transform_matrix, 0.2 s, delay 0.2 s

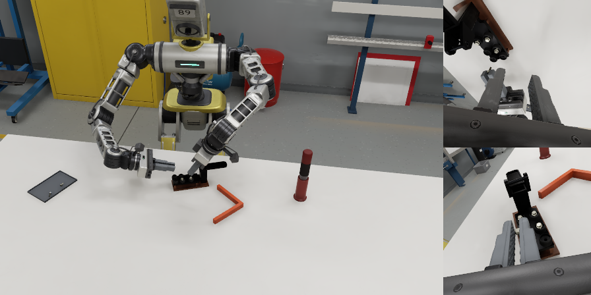R 470 -42 78, -17 95 -28, 99 16 -5, 8. L 560 50 148, -19 -46 -87, 93 -37 0, 32. Base. Camera 1684 150 1055, -81 -1 -59, -3 100 2
right matrix: -0.001 0.985 -0.170 0.470 0.281 0.163 0.946 -0.042 0.960 -0.047 -0.277 0.078; gripper: 0.008
left matrix: 0.324 0.927 -0.186 0.560 0.804 -0.374 -0.463 0.050 -0.499 0.000 -0.867 0.148; gripper: 0.032
base: 0.000 0.000 0.000

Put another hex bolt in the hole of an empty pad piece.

right matrix: -0.033 0.983 -0.179 0.470 0.190 0.182 0.965 -0.015 0.981 -0.002 -0.192 0.065; gripper: 0.000
left matrix: 0.324 0.927 -0.186 0.560 0.803 -0.374 -0.464 0.050 -0.500 0.001 -0.866 0.148
